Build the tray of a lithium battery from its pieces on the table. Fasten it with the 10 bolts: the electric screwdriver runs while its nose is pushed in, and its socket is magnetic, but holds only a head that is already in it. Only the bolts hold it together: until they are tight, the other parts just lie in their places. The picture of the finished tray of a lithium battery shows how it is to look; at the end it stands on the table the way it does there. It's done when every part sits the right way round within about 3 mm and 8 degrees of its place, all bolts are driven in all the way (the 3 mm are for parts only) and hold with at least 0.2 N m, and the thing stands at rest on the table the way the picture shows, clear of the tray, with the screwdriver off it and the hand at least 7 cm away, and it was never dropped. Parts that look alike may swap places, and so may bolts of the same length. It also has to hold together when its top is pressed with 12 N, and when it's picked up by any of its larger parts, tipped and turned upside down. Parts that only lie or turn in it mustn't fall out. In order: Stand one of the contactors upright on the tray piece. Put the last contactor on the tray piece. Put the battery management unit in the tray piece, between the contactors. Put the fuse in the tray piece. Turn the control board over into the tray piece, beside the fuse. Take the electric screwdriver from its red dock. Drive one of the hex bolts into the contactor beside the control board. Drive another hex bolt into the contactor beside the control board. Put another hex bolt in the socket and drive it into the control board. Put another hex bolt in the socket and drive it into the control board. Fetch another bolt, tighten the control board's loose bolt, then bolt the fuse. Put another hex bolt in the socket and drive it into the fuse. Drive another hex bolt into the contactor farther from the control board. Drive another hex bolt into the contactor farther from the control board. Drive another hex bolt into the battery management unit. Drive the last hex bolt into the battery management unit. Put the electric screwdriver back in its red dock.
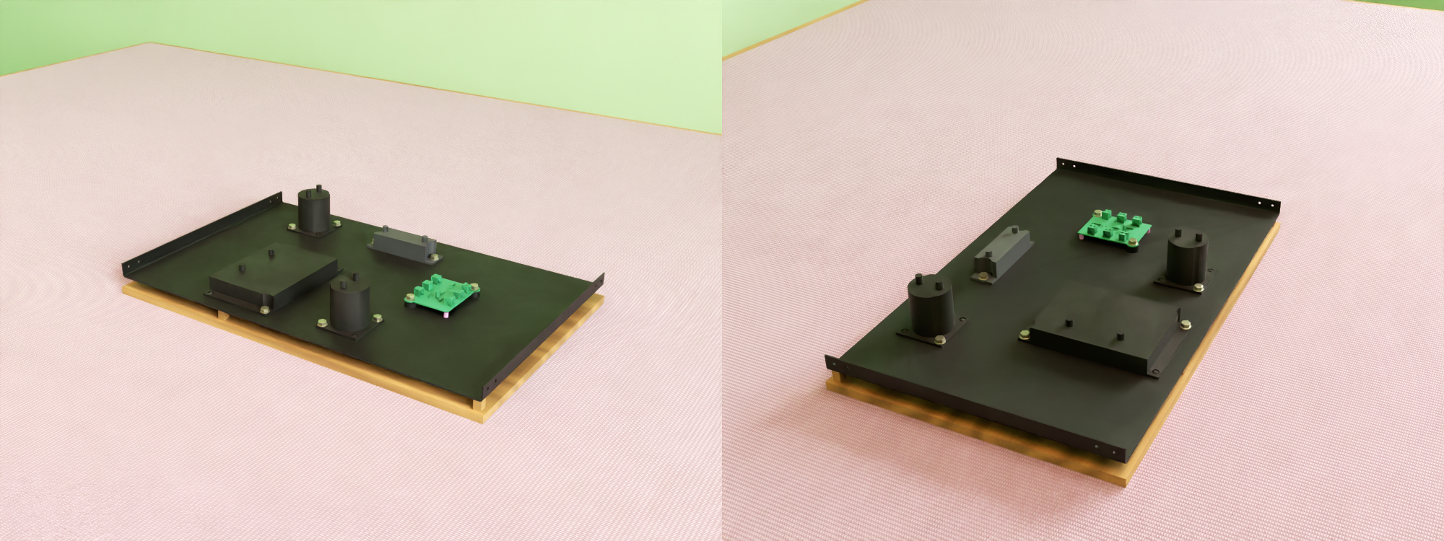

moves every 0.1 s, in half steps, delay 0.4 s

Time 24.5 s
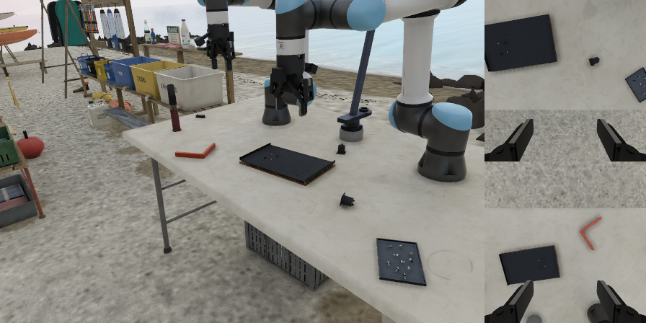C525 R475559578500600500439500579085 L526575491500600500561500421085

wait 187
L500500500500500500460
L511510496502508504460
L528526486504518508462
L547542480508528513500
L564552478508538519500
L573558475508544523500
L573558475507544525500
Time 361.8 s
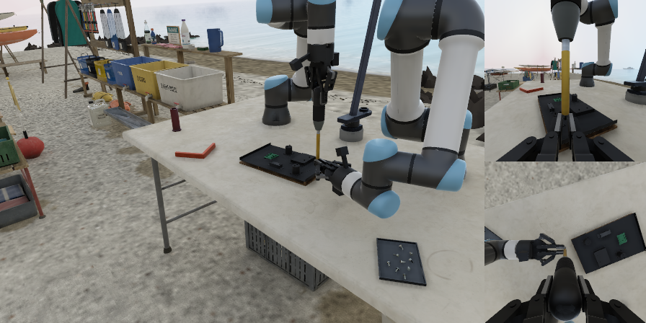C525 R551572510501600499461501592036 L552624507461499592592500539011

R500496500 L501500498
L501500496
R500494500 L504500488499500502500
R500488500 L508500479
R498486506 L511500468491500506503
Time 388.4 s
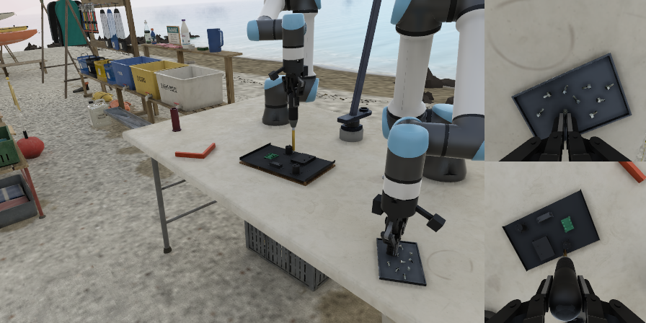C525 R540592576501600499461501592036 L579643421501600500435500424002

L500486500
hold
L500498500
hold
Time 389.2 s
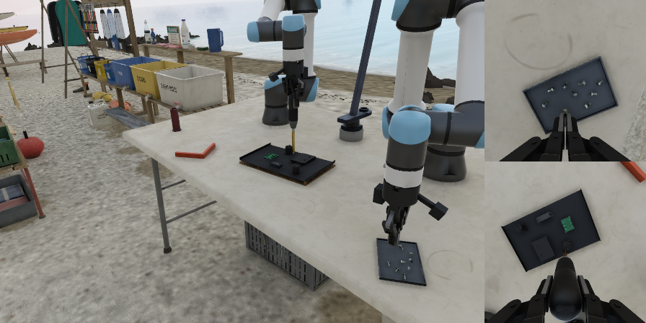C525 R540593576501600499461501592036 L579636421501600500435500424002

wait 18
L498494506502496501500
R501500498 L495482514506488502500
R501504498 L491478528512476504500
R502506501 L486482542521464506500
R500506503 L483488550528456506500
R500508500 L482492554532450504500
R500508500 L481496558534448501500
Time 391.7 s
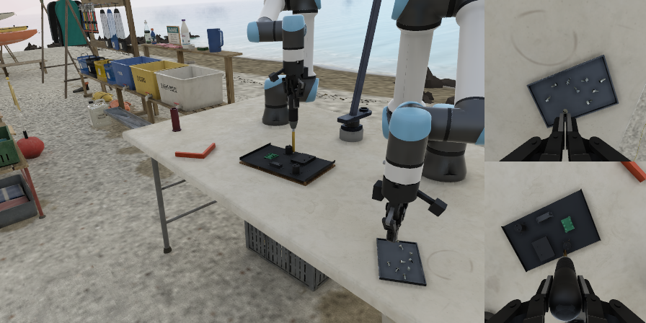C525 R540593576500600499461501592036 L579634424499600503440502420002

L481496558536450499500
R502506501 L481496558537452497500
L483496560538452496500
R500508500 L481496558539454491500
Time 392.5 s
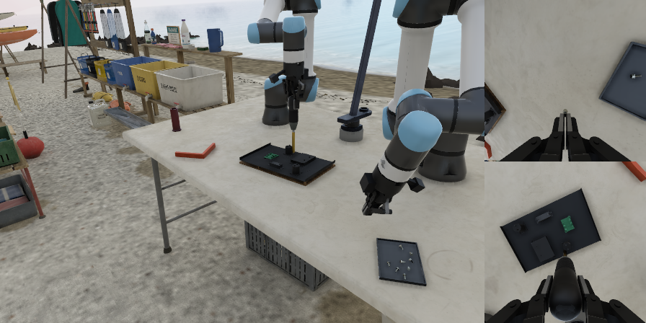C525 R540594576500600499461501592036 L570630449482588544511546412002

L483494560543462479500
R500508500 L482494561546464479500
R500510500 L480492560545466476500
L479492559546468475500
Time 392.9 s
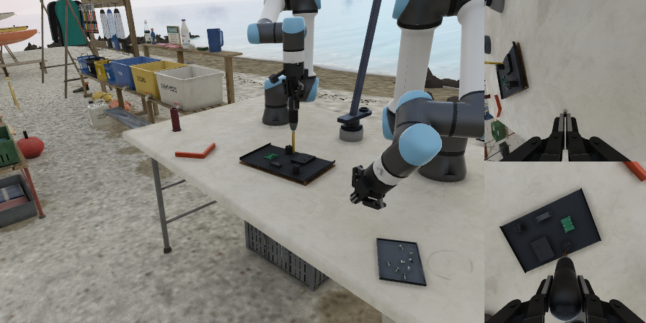C525 R540595576500600500461501592036 L566629460476576560539564434002

R501508498 L479490559547470473500
R501510498 L480492557546474472500
R500510500 L480496557547476470500
L481498556548478469500
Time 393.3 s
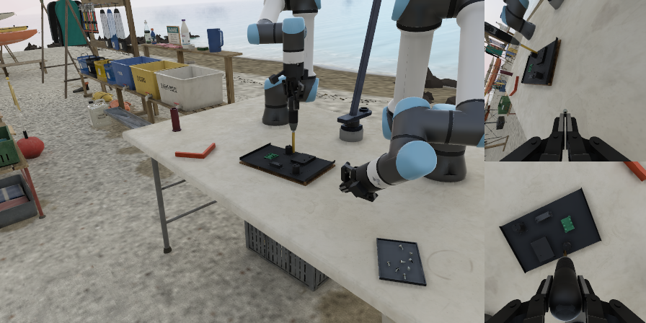C525 R540595576500600500461500592036 L562627473470559575565570471002

L484496555549482467500
L484494558549484467500
L481494558548488466500
L481494558548490466500
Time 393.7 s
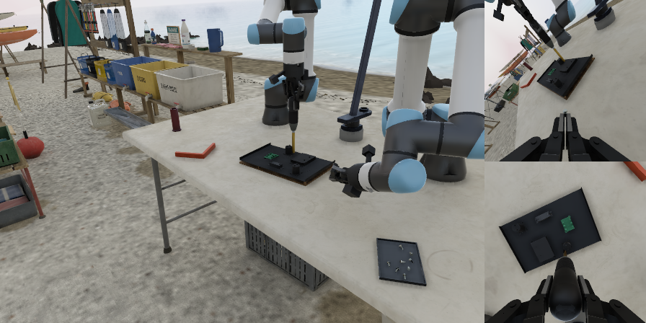C525 R540595575500600500461500592036 L558626486465538585581558508002

L485496554547494467500
L489498544537496473500
L491498528526498482500
L494500515516498489508
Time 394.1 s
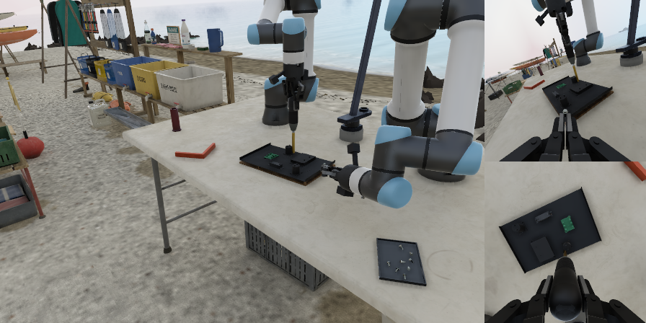C525 R540595575500600500461500592036 L554624498462516591591527533002

L498500506
hold
hold
hold
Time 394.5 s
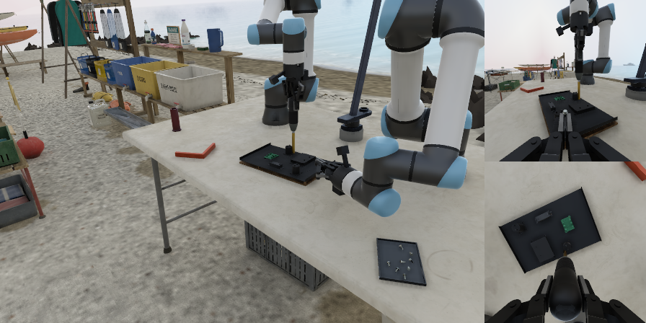C525 R540595575500600500461500592036 L551624507461500592592501539002

hold
hold
hold
hold
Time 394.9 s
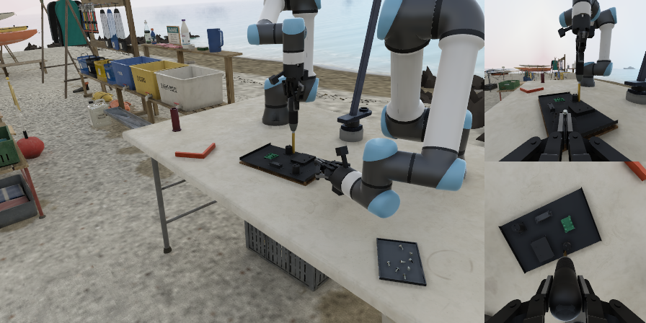C525 R540595576500600500461500592036 L551624507461499592592500539003

hold
hold
hold
hold
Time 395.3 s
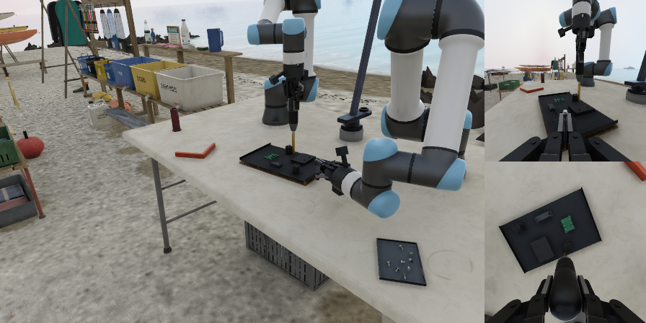C525 R540595575500600500461500592036 L551624507461499592592500539003

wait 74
R502504501
R502498501
R502490501
R503480500
R504462498
R505444494
R505440476
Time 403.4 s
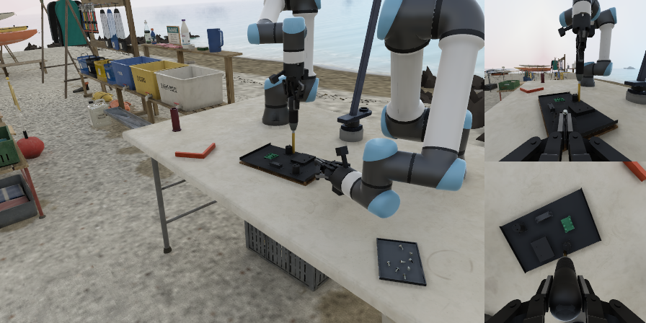C525 R540594576500600500461501592036 L551624507461499592592500539003

R507446453
R510456433
R510464416
R514468408
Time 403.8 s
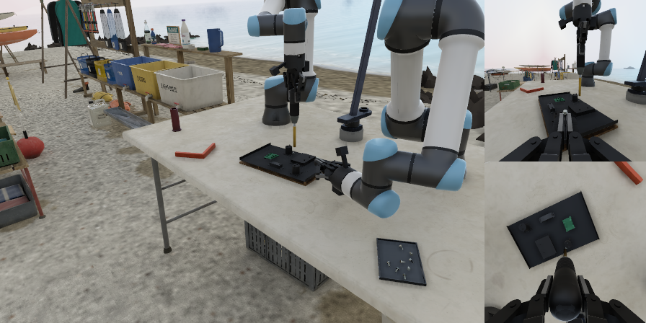C525 R541584573500600499461501592036 L551624507461500592592500539003

R516470408
R516468408
R514468408
R512470407
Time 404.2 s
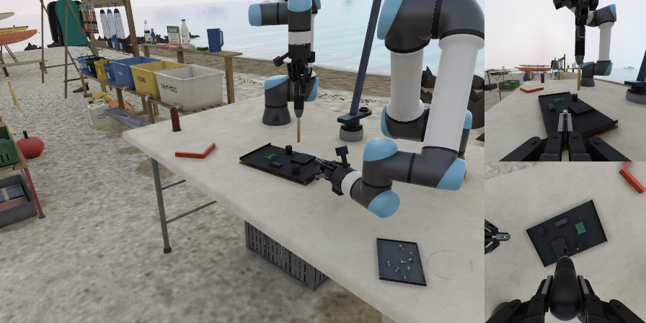C525 R543577559500600500461500592036 L551624507461500592592500539003

R513476402
R513478402
R514476404
R515482416
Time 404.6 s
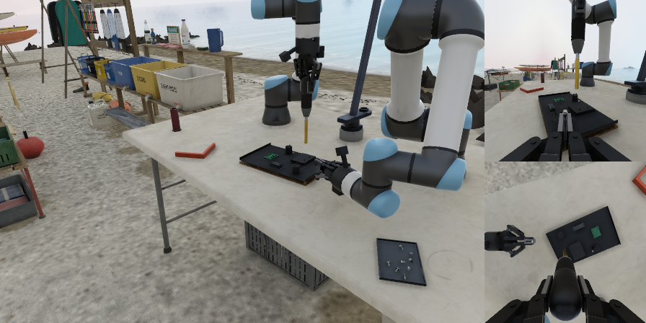C525 R547570538500600500461500592036 L551624507461500592592500539003

R512492434
R505504456
R501514478
R500518493
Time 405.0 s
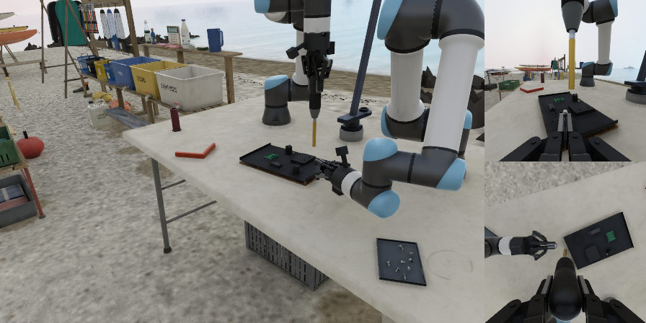C525 R550565517500600500461500592036 L551624507461500592592500539003

R498514499
R500508500
hold
R500498500
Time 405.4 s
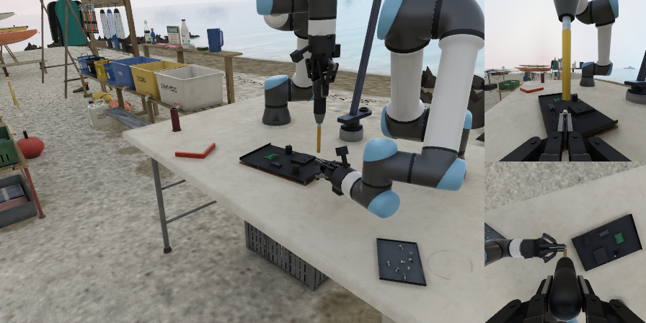C525 R551567509501600499461501592036 L551624507461499592592500539003

hold
hold
hold
hold
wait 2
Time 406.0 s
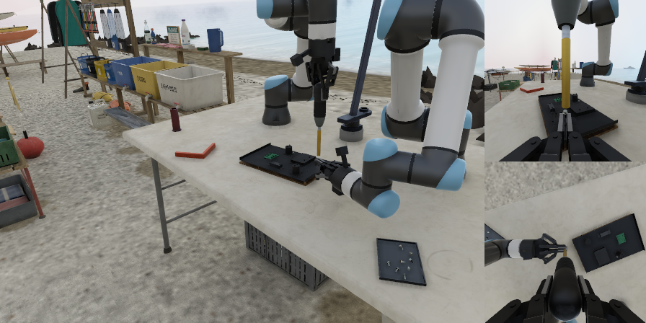C525 R551569509501600499461501592036 L551624507461499592592500539003

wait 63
R499500502
R499502502
R499504502
R499506502
R499508502
R499506502
R499504502
R500504500
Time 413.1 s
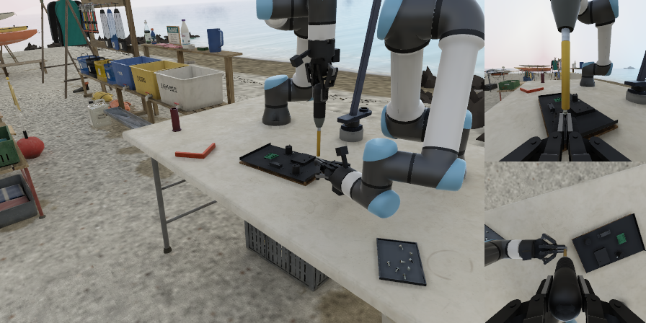C525 R551570509501600499461501592036 L551624507461499592592500539003

R500504500
R500504500
hold
hold
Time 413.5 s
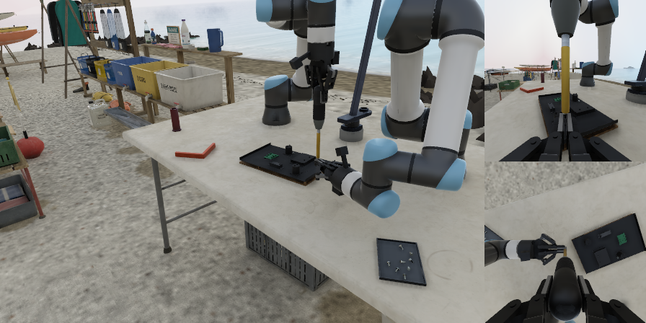C525 R550571509501600499461501592036 L551624507461500592592500539003

hold
hold
hold
hold
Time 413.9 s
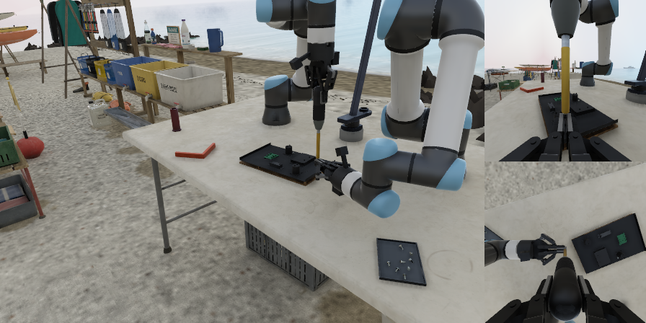C525 R550571509501600499461501592036 L551624507461500592592500539003

hold
hold
R500500500
R499498502
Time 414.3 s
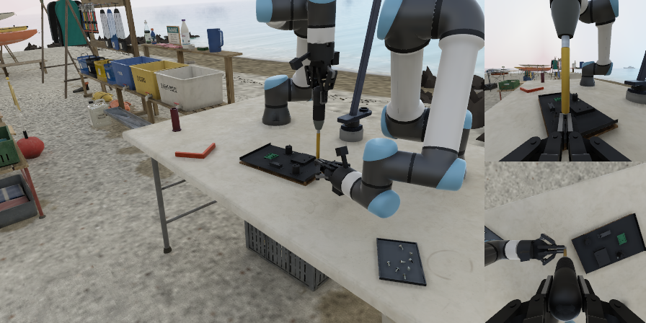C525 R550571509501600499461501592036 L551624507461500592592500539003

R499498504
hold
R500502500
R500506500
